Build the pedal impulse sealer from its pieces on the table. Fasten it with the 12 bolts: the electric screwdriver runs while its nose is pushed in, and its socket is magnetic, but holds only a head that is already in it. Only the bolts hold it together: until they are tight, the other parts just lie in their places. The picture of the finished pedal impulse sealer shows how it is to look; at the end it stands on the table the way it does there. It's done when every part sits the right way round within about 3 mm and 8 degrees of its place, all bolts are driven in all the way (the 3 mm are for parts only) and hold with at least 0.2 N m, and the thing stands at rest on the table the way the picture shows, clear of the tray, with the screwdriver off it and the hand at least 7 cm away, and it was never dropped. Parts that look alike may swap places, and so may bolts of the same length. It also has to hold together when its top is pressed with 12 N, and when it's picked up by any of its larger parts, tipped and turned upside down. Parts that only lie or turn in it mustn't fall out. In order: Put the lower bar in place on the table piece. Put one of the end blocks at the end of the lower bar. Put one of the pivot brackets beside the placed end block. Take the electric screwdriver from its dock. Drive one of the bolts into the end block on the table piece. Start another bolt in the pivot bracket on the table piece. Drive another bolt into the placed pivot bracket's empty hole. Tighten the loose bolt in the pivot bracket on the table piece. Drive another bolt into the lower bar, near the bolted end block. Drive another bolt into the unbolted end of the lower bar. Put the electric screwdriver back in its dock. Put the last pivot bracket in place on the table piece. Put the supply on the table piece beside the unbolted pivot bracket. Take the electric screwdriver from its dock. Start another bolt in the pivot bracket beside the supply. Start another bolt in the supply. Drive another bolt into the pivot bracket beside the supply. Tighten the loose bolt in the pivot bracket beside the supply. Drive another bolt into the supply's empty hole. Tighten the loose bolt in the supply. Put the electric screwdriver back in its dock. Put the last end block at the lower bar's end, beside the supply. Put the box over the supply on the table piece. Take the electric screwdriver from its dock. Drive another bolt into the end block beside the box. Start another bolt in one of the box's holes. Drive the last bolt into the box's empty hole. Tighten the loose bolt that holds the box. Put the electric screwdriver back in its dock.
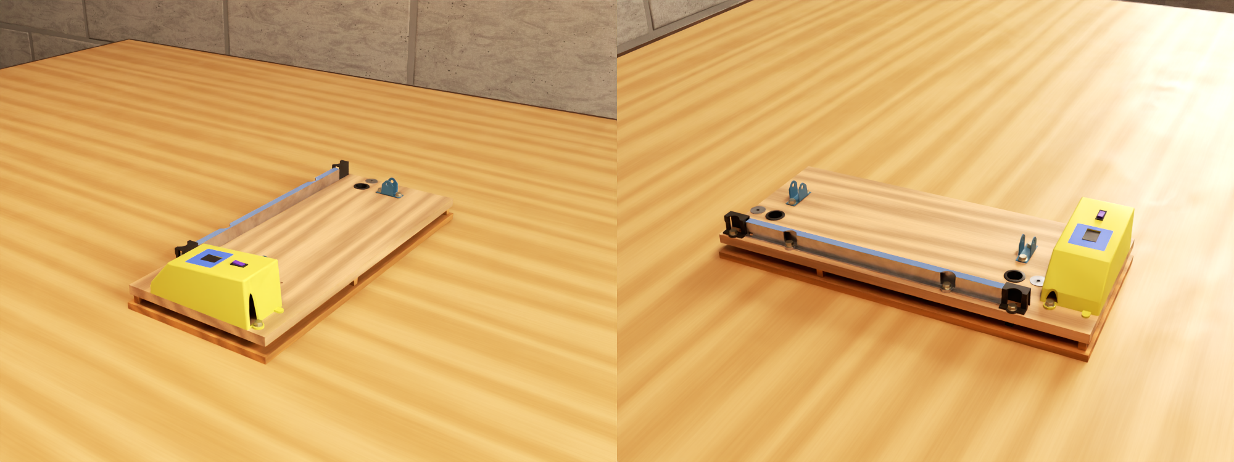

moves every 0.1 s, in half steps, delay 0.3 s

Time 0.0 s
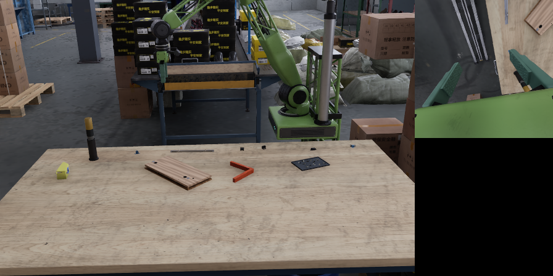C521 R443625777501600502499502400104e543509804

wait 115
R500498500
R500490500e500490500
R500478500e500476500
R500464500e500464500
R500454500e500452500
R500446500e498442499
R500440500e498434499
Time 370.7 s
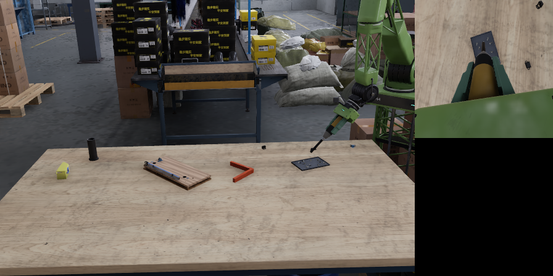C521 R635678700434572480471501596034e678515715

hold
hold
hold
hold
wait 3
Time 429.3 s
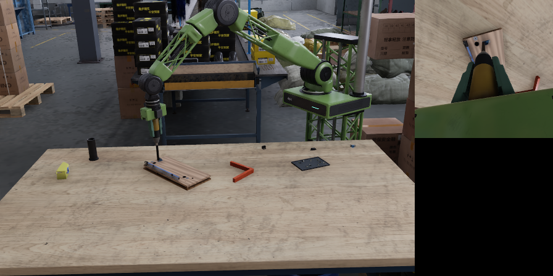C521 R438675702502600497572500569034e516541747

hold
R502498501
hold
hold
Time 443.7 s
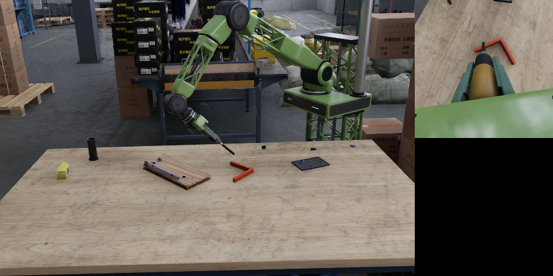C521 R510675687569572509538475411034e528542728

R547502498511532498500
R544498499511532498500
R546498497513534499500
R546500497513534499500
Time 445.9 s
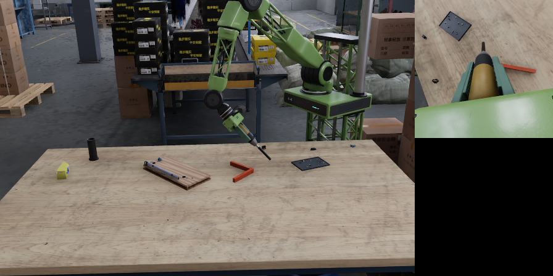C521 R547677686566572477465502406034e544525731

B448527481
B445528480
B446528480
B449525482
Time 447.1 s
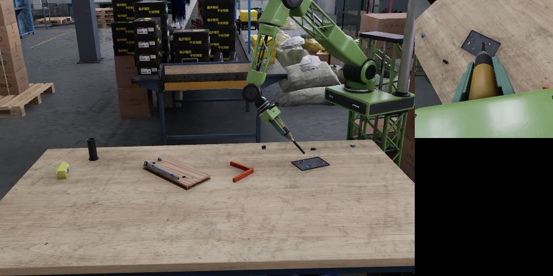C521 R589677702562572468453502412034e590525747

hold
hold
hold
hold
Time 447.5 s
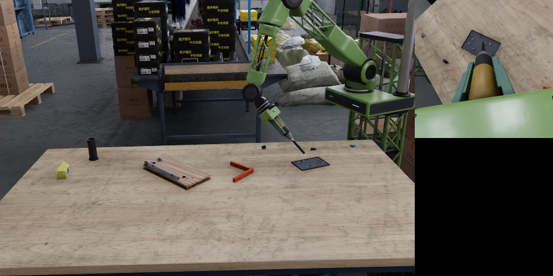C521 R588677702562572468453502412034e590525747

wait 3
R500500500
R499508502
R496520502
R493528503
R495532504
R498530503
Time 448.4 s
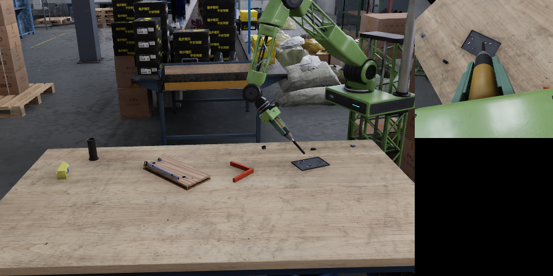C521 R588679702562572468453502412034e588526746

R497522501
R498510499
R500504500
hold
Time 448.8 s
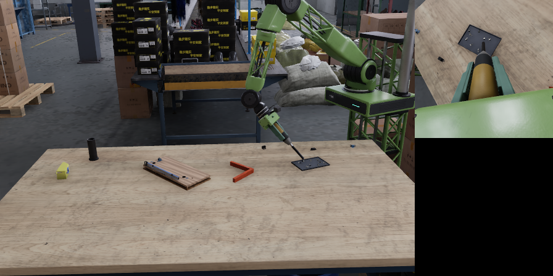C521 R587685702562572468453502412034e585532745

hold
hold
hold
hold
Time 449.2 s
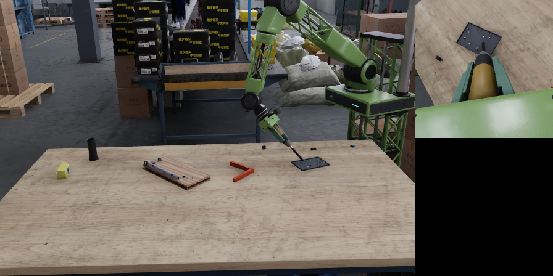C521 R587687702562572468453502412034e585532745

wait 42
R500498500
R505498496500502500500
R510498492
R514500490
R517502490
R517502490
R514500490500502500500
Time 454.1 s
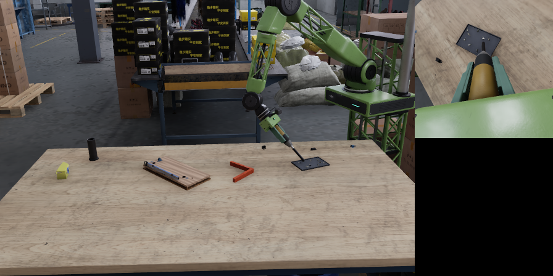C521 R590687701561572468452502412034e586532744

R511502491
R509504494
R506506495
R504504498
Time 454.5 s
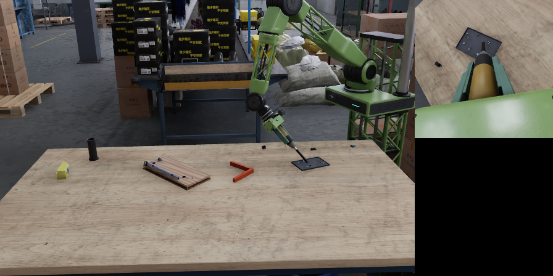C521 R593687699561572467451502413034e587532741

R504504498
R504506498
R504504498
R504502498
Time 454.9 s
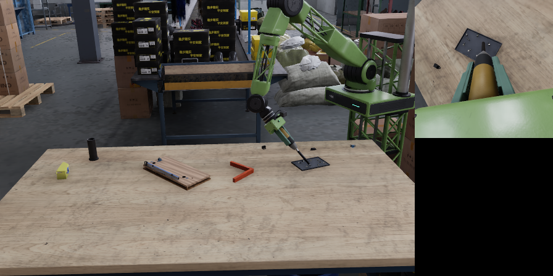C521 R594689698561572467451502413034e587533740

R504502498
R503504499
hold
hold
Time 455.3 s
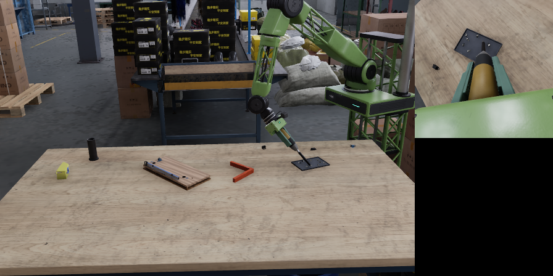C521 R595690697561572467451502413034e587534739

hold
R500500500
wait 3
R500502500
R503504499
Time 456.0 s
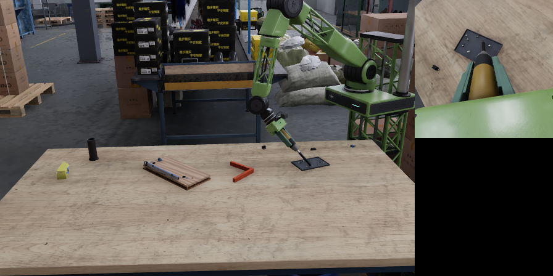C521 R595690697562572467451502413034e587534739

hold
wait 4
R502502504502506504500
R507502507502516504500
R514502512502524504500
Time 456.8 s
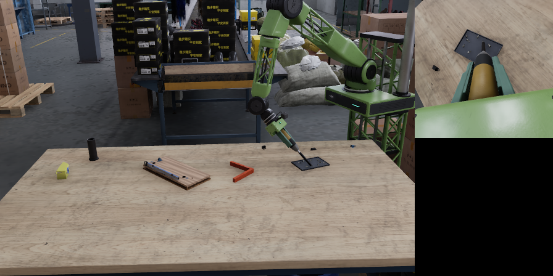C521 R595690697562571467451502413034e587534739

R516502516501528503500
R518502517502532501500
R519502515503532502500
R520500514503532502500
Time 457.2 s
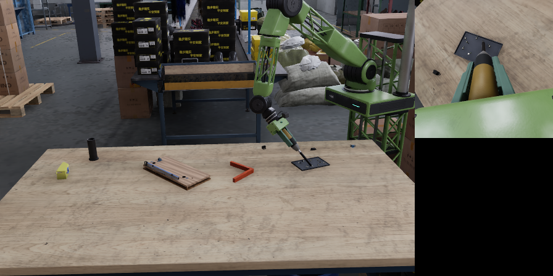C521 R598690699555571456438501422034e586532742

R520500516503532502500
R521500515502532501500
R522502510503532499500
R523502509503532499500
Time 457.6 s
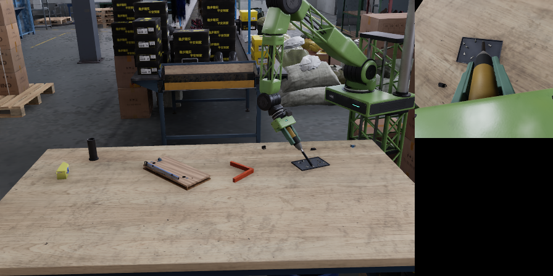C521 R602690702544571446422501438034e587529745

R523500509502532501500
R518500505502522501500
hold
hold
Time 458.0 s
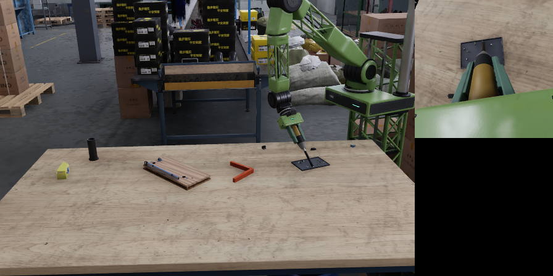C521 R606690704529571436409501460034e588528744

hold
hold
hold
hold
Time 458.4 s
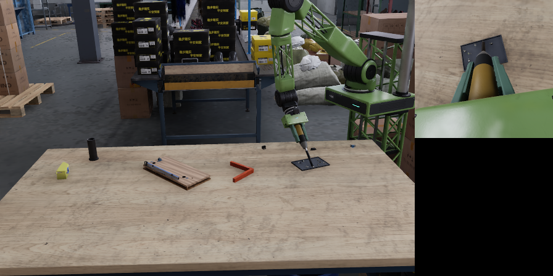C521 R608690705524572435406501466034e589528744

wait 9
R500502500502504497500
R502502501506518485500
R502504501512532472500
R502502501514538466500
R503502499514536469500
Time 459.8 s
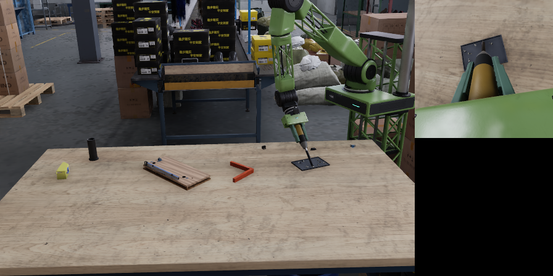C521 R608690705524572435405504469034e588529744

R501502498511522481500
R500502500505504496500
R498502499496478519500
R498502499490458539500
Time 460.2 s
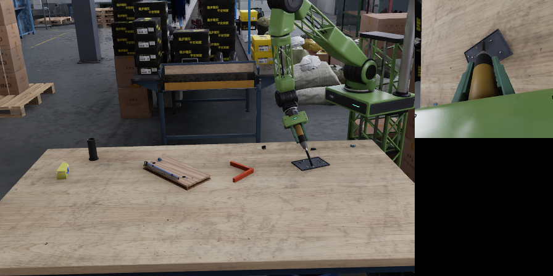C521 R609690705524571434404528495034e588528743

R497502498486448549500
R497502498485446548500
R497502498485448548500
R497502498486452546500
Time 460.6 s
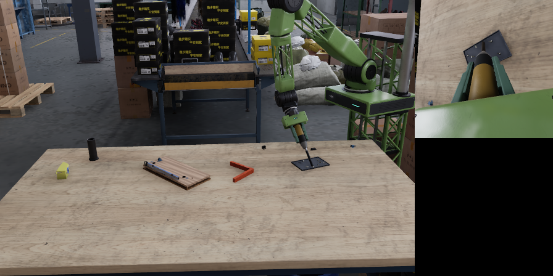C521 R608690705525572435404510475034e588528744

R497502498492470529500
R498502499500492507500
R501502498510520482500
R504502501516544462500
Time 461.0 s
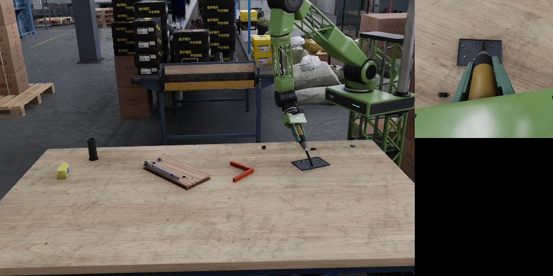C521 R607690704525572435423473442034e588529744

R504502501519552455500
R504502501517552454500
R503502499515540464500
R500502500509522480500
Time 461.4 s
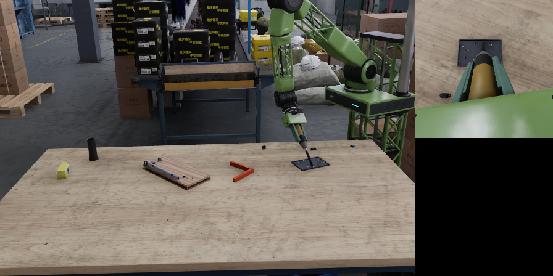C521 R608690705525571435407497462034e588529744

R500504500498492506500
R497506501485468529500
R496508502482460536500
R496508502483466532500
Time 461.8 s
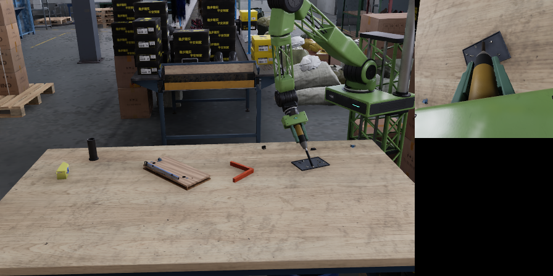C521 R608690705525571434403515479034e588529744

R498508503491494503500
R499510504499522473500
R501512506503532461500
R501512506503530463500
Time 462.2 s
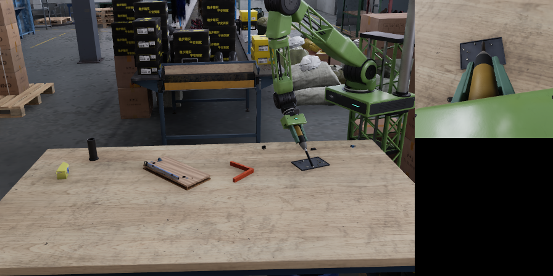C521 R607692706526568431410490457034e583533746

R499512504494506491500
R498512503483482522500
R496512502480474530500
R496512502481480524500
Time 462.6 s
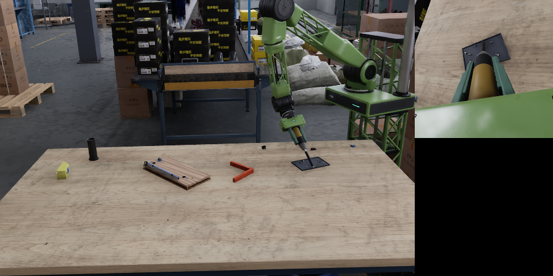C521 R608694707528560425404511473034e577540748

R498512503489496502500
R501512503495510482500
R500508500500510483500
R499502497
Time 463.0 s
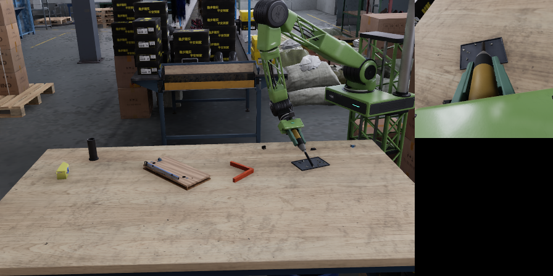C521 R607696708530554421408493461034e571548750

hold
hold
R499500497
R501498498
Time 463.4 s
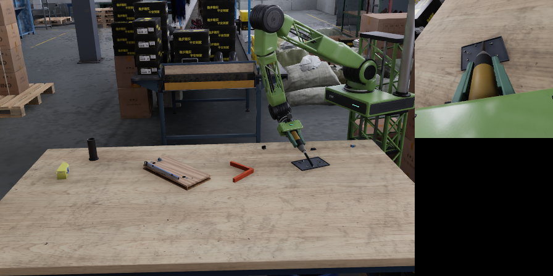C521 R607696708531550419406501465034e569550751

R500498500
R499496502
R498488503504500501500
R499478502512500503500
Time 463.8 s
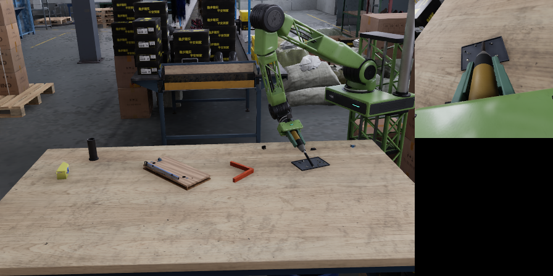C521 R607696708530550419406501466034e569550751

R499466497519500508500
R498458492523500509500
R494454491529500510500
R486458495533500513500
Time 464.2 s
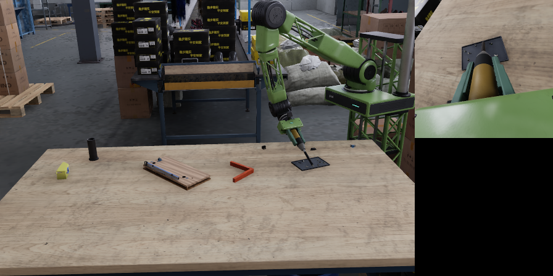C521 R607693709529556422406502466034e576540751

R482464498531500511500
R482470498526500508500
R488478497520500506500
R494486498513500506500
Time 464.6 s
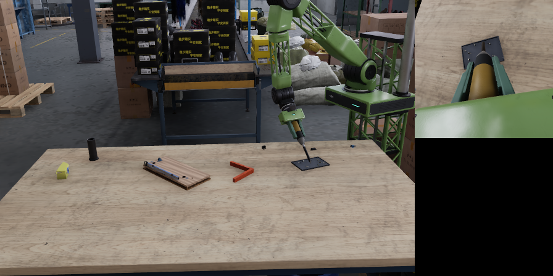C521 R604684707524574437406501466034e594519749

R496492499507500505500
R497496501
hold
hold
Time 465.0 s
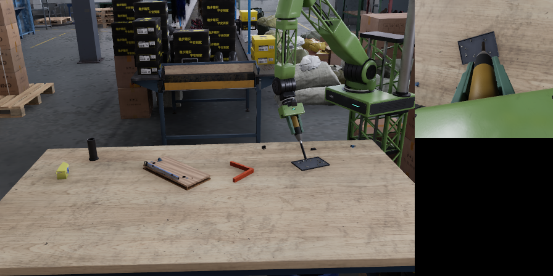C521 R602681707520583448406501466034e602512748

hold
hold
hold
hold
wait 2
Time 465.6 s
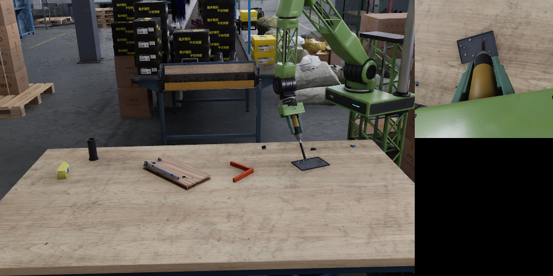C521 R602680707520583448406501466034e602512748

hold
hold
hold
hold
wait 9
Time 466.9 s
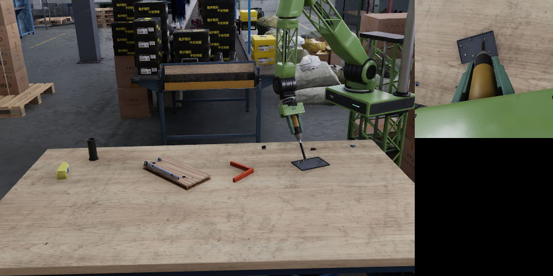C521 R602680707520583448406501466034e602512748

hold
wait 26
R494490498
R484478499503502499500
R463472497506506499500
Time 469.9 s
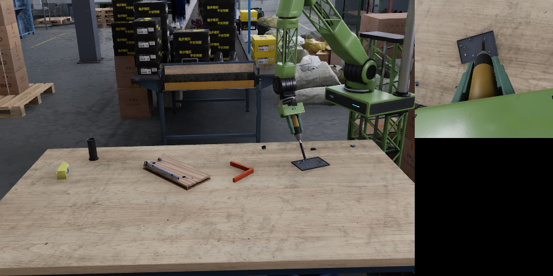C521 R602680707520583448406501466034e602512748

R438472492510512500500
R421478492514516500500
R420482494516518501500
R421486495519520501500
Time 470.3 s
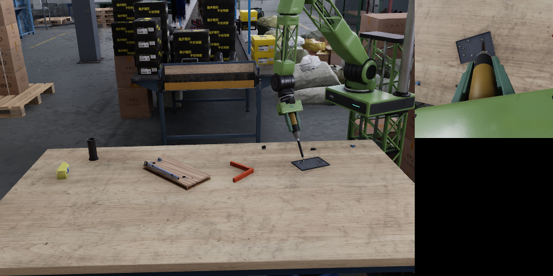C521 R594676706518585451405503470034e605508751

R430486493519520501500
R435486492516518501500
R437486493514516500500
R437488493514516500500
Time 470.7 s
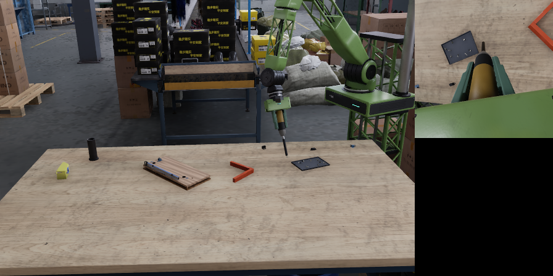C521 R578673705512591460402506483034e606506752

R437488493516516501500
R440488493516516501500
R437486493514516500500
R431484494514518500500
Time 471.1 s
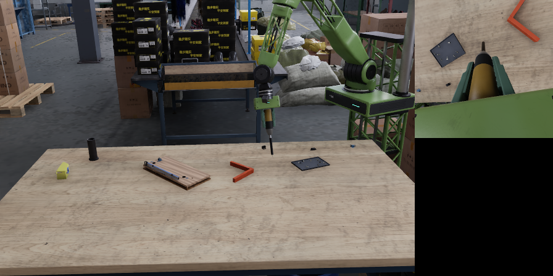C521 R564670704508595470400507496034e605507752

R425484493519520501500
R420484489522522500500
R417486487522522500500
R416488489521522502500
